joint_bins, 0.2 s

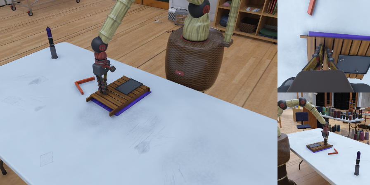R joints 23 38 33 69 0 39 65, 641 -252 57, 0 0 -100, -100 -4 0, 7. Torso joints 255. Base. Camera 1427 565 828, -66 -48 -58, -59 81 0

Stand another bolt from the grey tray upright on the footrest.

128 127 129 129 127 126 129 7 128 128 128 128
